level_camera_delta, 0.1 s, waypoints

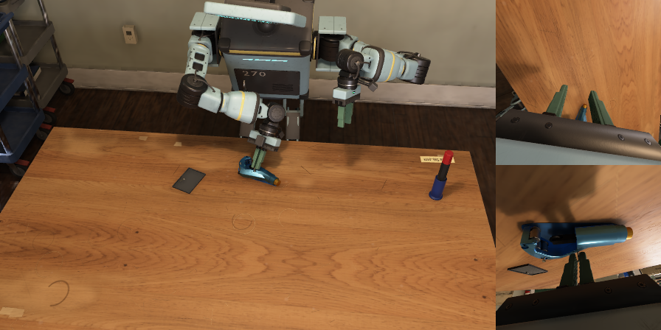R -10 1340 1402, -33 77 -54, 85 0 -52, 6. L 295 1124 1382, -3 94 -35, -60 -30 -74, 40. Base. Camera 2157, -2 69 72, 100 3 0

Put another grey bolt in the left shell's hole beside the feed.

R500503500500501499494 L500501500501500500500 B500500500
